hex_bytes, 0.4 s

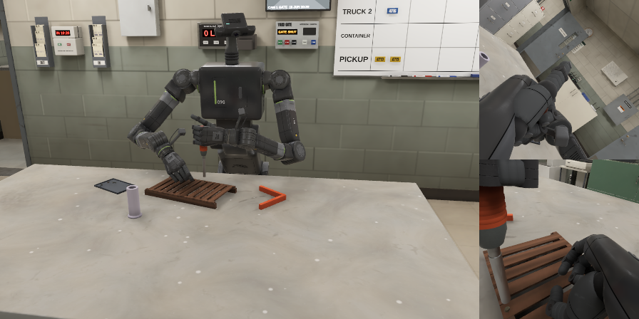R -186 570 1481, 57 82 -5, 22 -21 -95, 7, tips 17 31 107, 18 63 108, 7 44 74, -10 40 66, -22 40 59. L -192 378 1573, -82 -9 56, 55 10 83, 0, tips 68 -94 80, 21 -39 71, 5 -33 62, -11 -31 61, -28 -41 72. Base. Camera 618, 0 31 95, 100 1 0

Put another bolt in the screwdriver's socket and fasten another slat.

82A80C7C5800800800EC780080080080080080080080080080080080080080080089F7FA817800800800FFF800800800800800800800800800800800800800800800800800800
